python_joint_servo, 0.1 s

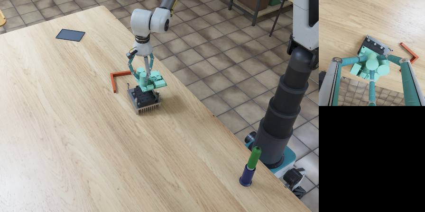R joints 58 61 -73 101 73 -82 140, 542 -383 162, 0 0 -100, -19 -98 0, 29, tips 0 -20 198, 18 11 198, -18 11 198. Torso joints 488. Base. Camera 1096 591 1141, -38 -58 -72, -84 54 1
arm.servo_j([1.021, 1.065, -1.275, 1.769, 1.272, -1.436, 2.446])
arm.gripper.move(0.029)
arm.move_thumb(0.000, -0.020, 0.198)
arm.move_index(0.018, 0.011, 0.198)
arm.move_middle(-0.018, 0.011, 0.198)
torso.move(0.488)
base.move(0.000, 0.000, 0.000)

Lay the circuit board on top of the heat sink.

arm.servo_j([1.021, 1.062, -1.275, 1.763, 1.272, -1.436, 2.443])
arm.gripper.move(0.014)
arm.move_thumb(0.000, -0.009, 0.195)
arm.move_index(-0.002, 0.001, 0.191)
arm.move_middle(0.002, 0.000, 0.191)
